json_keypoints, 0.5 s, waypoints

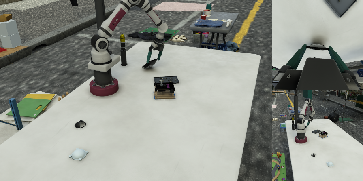R 175 351 840, -30 14 -94, -48 -88 3, 79. Camera 815 -1242 1535, -39 79 -47, 91 42 -4
{"arm": {"points": [211.1, 334.7, 953.1, 198.6, 394.9, 838.7, 150.6, 307.9, 841.4]}}

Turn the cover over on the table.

{"arm": {"points": [179.2, 374.8, 983.2, 220.9, 382.6, 867.0, 191.3, 330.4, 868.3]}}
